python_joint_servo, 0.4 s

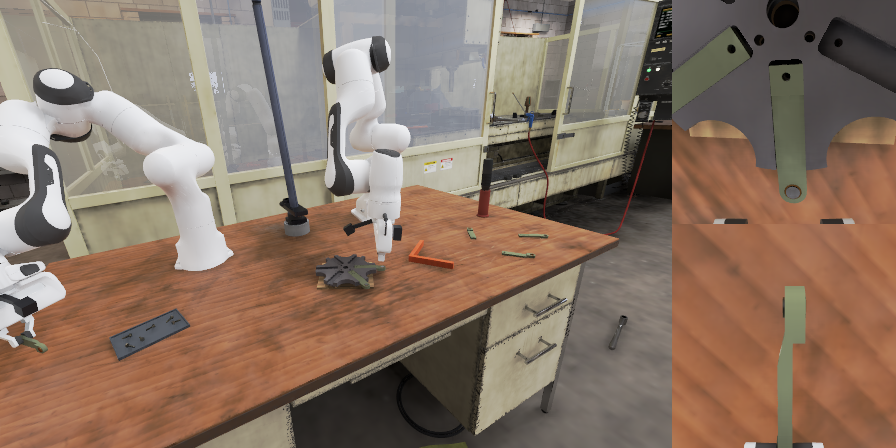R joints 53 -49 -119 135 -53 37 -67, 346 -745 60, 19 17 -97, 67 -74 0, 7. L joints 66 23 -27 139 46 19 56, 465 80 68, 5 -12 -99, -84 53 -10, 34. Camera 1143 -393 473, -84 42 -35, 47 88 -6
right.servo_j([0.931, -0.863, -2.070, 2.354, -0.930, 0.641, -1.174])
right.gripper.move(0.007)
left.servo_j([1.154, 0.403, -0.463, 2.421, 0.802, 0.335, 0.985])
left.gripper.move(0.034)

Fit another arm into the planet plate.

right.servo_j([0.796, -0.781, -1.878, 2.457, -0.831, 0.698, -1.163])
right.gripper.move(0.000)
left.servo_j([0.850, 0.236, -0.162, 2.473, 1.464, 0.264, 0.136])
